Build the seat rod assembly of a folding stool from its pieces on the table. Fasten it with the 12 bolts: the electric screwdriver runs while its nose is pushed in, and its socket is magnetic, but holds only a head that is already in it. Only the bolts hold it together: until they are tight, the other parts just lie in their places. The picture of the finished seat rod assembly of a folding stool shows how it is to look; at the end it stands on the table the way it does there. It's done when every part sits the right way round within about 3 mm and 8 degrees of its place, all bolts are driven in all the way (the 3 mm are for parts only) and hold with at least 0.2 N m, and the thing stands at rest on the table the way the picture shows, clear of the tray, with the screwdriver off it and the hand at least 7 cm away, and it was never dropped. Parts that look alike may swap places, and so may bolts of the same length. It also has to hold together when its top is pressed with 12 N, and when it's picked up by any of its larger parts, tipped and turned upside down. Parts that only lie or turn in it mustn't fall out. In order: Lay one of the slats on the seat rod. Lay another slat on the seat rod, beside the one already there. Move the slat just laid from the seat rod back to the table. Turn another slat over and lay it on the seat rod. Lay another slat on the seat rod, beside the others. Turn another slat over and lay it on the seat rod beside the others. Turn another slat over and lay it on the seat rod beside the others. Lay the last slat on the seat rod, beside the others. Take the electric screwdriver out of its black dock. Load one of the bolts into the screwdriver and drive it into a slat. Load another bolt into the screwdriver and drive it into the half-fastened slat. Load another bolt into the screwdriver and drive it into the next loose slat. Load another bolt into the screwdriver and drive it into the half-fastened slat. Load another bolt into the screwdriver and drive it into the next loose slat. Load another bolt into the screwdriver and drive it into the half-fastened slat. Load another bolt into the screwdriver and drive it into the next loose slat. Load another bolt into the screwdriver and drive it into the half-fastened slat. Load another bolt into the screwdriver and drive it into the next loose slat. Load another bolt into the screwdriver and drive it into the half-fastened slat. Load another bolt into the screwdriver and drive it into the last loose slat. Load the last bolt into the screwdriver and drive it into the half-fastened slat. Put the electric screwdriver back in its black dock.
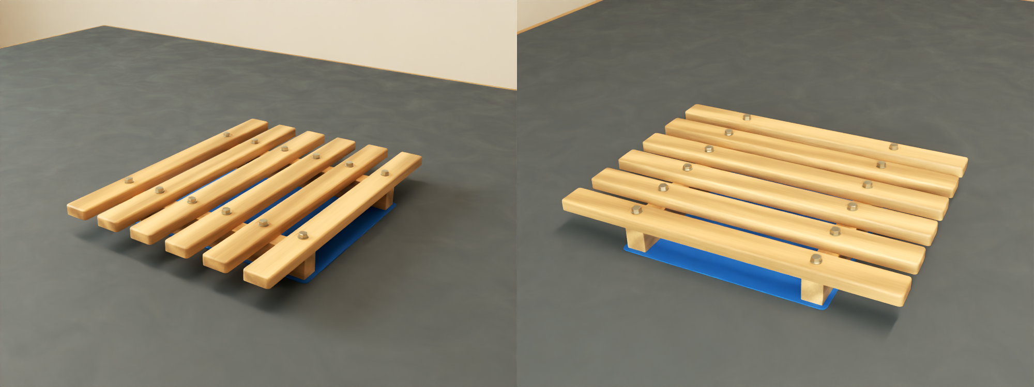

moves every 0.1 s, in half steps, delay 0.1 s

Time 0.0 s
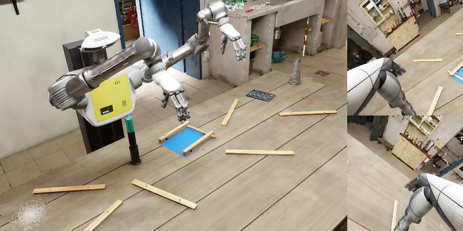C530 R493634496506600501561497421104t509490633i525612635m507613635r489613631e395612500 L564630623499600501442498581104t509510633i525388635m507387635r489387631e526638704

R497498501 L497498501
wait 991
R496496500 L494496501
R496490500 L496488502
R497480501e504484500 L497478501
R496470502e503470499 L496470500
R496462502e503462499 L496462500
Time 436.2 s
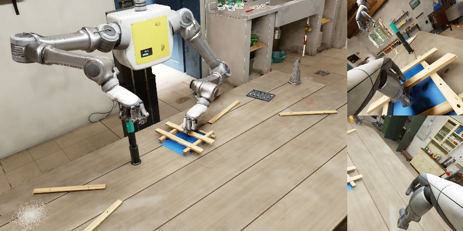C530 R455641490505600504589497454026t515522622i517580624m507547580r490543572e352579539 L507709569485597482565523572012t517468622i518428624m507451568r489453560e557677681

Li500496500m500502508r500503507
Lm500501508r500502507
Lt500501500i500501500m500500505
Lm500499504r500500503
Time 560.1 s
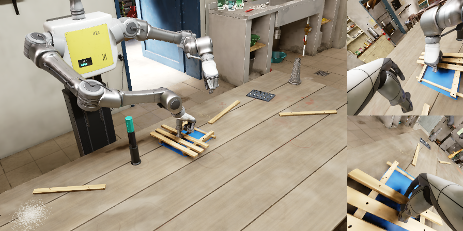C530 R499709564486599490575517563009t517533622i519568624m507548568r489547560e405631533 L535667597499600501483499598022t515476622i517423624m507453581r489457571e509632707

Rt499513496
Rt499513496
Rt499513496
Rt499513496
Rt499513496
Rt499513496
Rt499513496
Rt499513496
Rt499513496
Rt499513496
Rt499513496
Rt499513496
Rt499513496
Rt499513496
Rt499513496
Rt499513496
Rt499513496
Rt500513496
Rt500513496
Rt500513496
Rt500513496
Rt500513496
Rt500513496
Rt500513496
Rt500513496
Rt500513496
Rt500513496
Rt500513496
Rt500513496
Rt500513496
Rt500513496
Rt500513496
Rt500513496
Rt500513496
Rt500513496
Rt500513496
Rt500513496
Rt500513496
Rt500513496
Rt500513496
Rt500513496
Rt500513496
Rt500513496
Rt500513496
Rt500513496
Rt500513496
Rt500513496
Rt500513496
Rt500513496
Rt500513496
Rt500513496
Rt500513496
Rt500513496
Rt500513496
Rt500513496
Rt500513496
Rt500513496
Rt500513496
Rt500513496
Rt500513496
Rt500513496
Rt500513496
Rt500513496
Rt500513496
Rt500513496
Rt501513496
Rt501513496
Rt501513496
Rt501513496
Rt501513496
Rt501513496
Rt501513496
Rt501513496
Rt501513496
Rt501513496
Rt501513496
Rt501513496
Rt501513496
Rt501513496
Rt501508498i501491497
Rt500502499i500498499
Rt500499500i500501500
hold
Rt500499500i500501500
hold
Rt500498500i500502500
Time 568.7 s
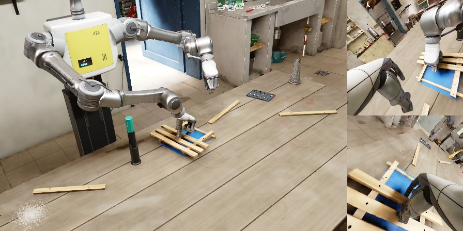C530 R499709564486599490575517564012t517531622i519570624m507548568r489547560e405631533 L535667597499600501483499598022t515476622i517423624m507453581r489457571e509632707

Rt500498500
hold
Ri500501500m500500501r500499501
Ri499501500m500499506r500498505
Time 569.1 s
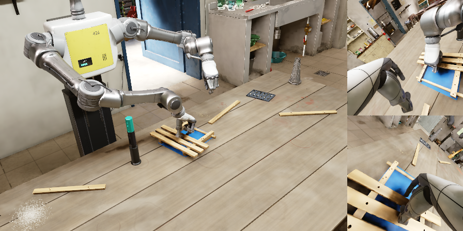C530 R499709564486599490575517563015t516529622i519572624m507548568r489547560e405631533 L535667597499600501483499598022t515476622i517423624m507453581r489457571e509632707

Rr501497507
Rm500500506r501497507
R497496501m500500506r500499506
R497494501m500500506r500500504
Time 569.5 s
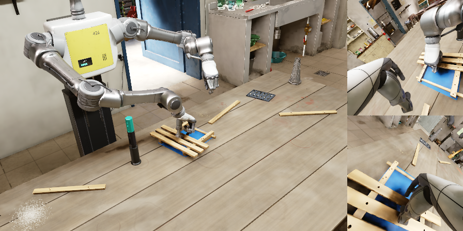C530 R499709564486599490575517563015t516529622i518573624m507548574r489544567e405631533 L535667597499600501483499598022t515476622i517423624m507453581r489457571e509632707

R496492500
hold
R497496501
hold
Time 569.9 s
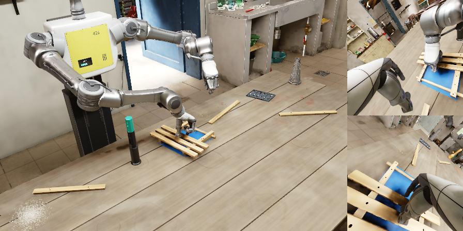C530 R499709564486599490575517563015t516529622i518573624m507547579r489544571e405631533 L535667597499600501483499598022t515476622i517423624m507453581r489457571e509632707

R497496501
Rm500500501
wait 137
R497496501
R497482501
R496462500t500498500i500502499
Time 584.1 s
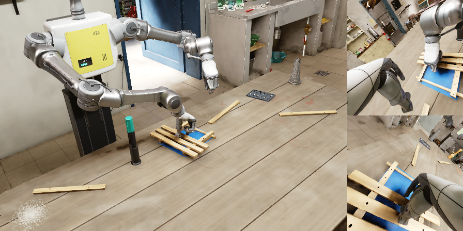C530 R499708564486599490575517563015t516529622i518573624m507547580r489544571e405631533 L535667597499600501483499598022t515476622i517423624m507453581r489457571e509632707

R491438496t499496500i499504499
R484418492502498501500i499503500
R470408481502494501500
R458406473503492499500e470446450
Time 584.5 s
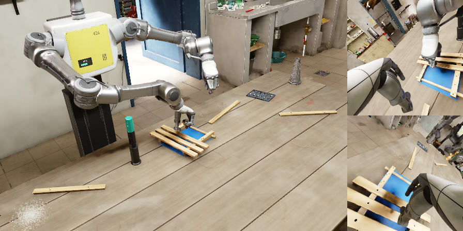C530 R497696563486599490575517564020t516526622i517576623m507547580r489544571e403625528 L535667597499600501483499598022t515476622i517423624m507453581r489457571e509632707

R451410469504490500500
R450410468504490500500
R448410466504490500500
R451410466504490500500
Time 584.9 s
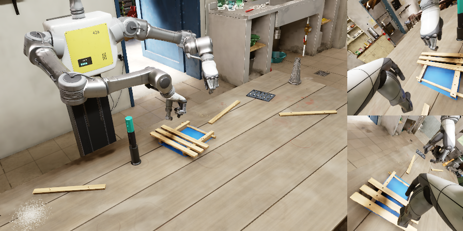C530 R488677557488599491571515569021t516525622i517576624m507547580r489544571e394614516 L534667597499600501483499598022t515476622i517423624m507453581r489457571e508632707

R451410466503490502500
R448412466503490502500
R447414468504490500500e457450470
R445418467504490500500
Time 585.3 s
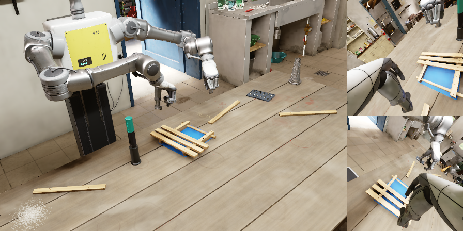C530 R478658550489599492565513575021t515525622i517576624m507547580r489544571e384604507 L535667597499600501483499598022t515476622i517423624m507453581r489457571e508632707

R437426462504488500500
R429438455506486502500
R421452449506484502500
R416468446506484502500
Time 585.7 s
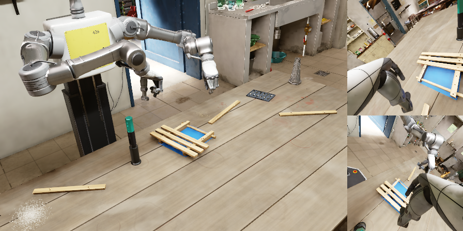C530 R465642542491599494559510580021t515525622i517576624m507547580r489544571e371596501 L535667597499600501483499598022t515476622i517423624m507453581r489457571e508632707

R413482444507484500500
R411490443507482500500
R409496442504482500500e423500486
R409498442504482500500
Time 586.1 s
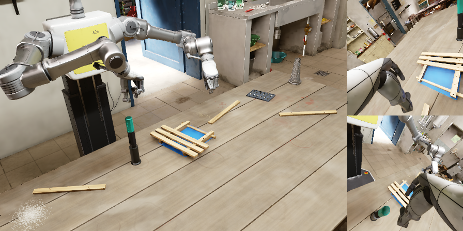C530 R447638530493600497548506588021t516525622i517576624m507547580r489544571e353596496 L534667597499600501483499598022t515476622i517423624m507453581r489457571e508632707

R411500443507482500500
R413502444507482500500
R413516444506482502500e440504502
R417526444506484502500
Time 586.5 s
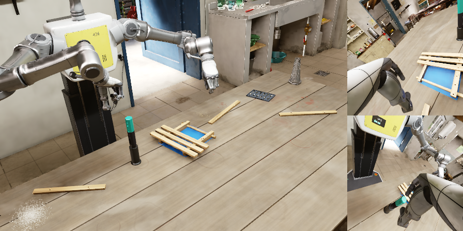C530 R428638518495600500536501593021t515525622i517576624m507547580r489544571e336597495 L535667597500600501483499598022t515476622i517423624m507453581r489457571e509633707

R422542447504484500500
R429560452504486500500
R437570457504488500500
R441580462504488500500
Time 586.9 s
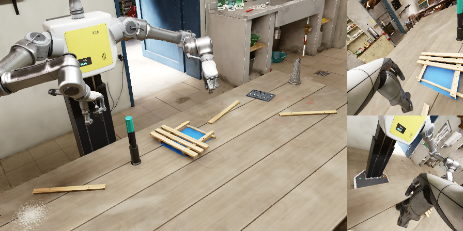C530 R413645508495600503526498597021t515525622i517576624m507547580r489544571e324600496 L534667597499600501483499598022t515476622i517423624m507453581r489457571e508632707

R446584465503490499500e477532506
R447586468503490499500
R447584468502490501500
R448584466502490501500
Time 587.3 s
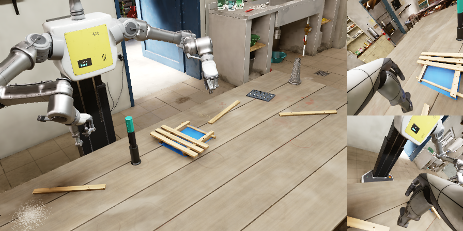C530 R401663499495600506518495598021t515525622i517576624m507547580r489544571e317608498 L534667597500600501483499598022t515476622i517423624m507453581r489457571e509633707

R450584470503490499500
R452584471501490498500
R454584472500492500500e505534508
R460584474500492500500
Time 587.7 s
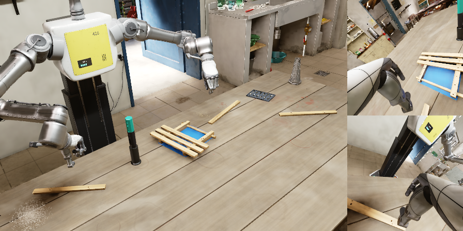C530 R389683492495599509509491599021t515525622i517576624m507547580r489544571e315616500 L534667597500600501483499598022t515476622i517423624m507453581r489457571e509632707

R473574483500494500500
R487564494
R497548498
R500534500
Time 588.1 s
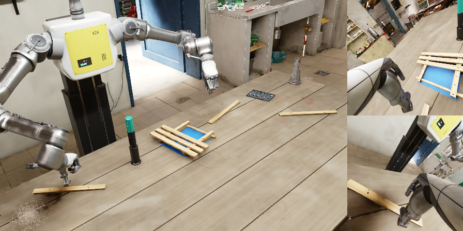C530 R383700488495599510505490599021t515525622i517576624m507547580r489544571e317624502 L534667597499600501483499598022t515476622i517423624m507453581r489457571e508632707

R499518502
hold
hold
R499498502
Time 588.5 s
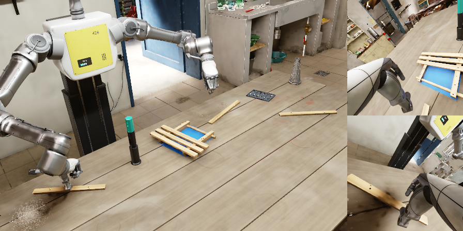C530 R383705488495599510505491599021t515525622i517576624m507547580r489544571e318627502 L534667597500600501483499598022t515476622i517423624m507453581r489457571e508632707

hold
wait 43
R499504502
R498518503
R500532504
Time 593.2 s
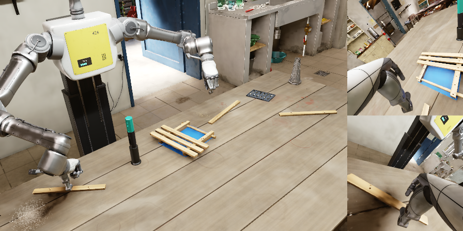C530 R383706488495599509505491599021t515525622i517576624m507547580r489544571e318627502 L534667597500600501483499598022t515476622i517423624m507453581r489457571e508632707

R501540503498500499500
R501538503e515516503
R498528503
R499516502
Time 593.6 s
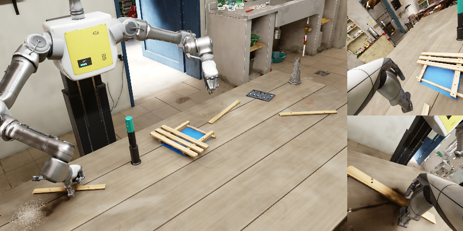C530 R383715488495599509506491599021t515525622i517576624m507547580r489544571e320631503 L534667597500600501483499598022t515476622i517423624m507453581r489457571e508632707

R499512502
R498508503
hold
Rt500502501i500497500
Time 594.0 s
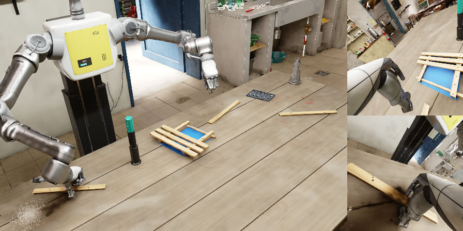C530 R383716488495600508505492600021t516525621i517576624m507547580r489544571e321632504 L534667597500600501483499598022t515476622i517423624m507453581r489457571e509632707

Rt501504501i501495500
hold
Ri501495500
Rt500504501i500495500
Ri500495500
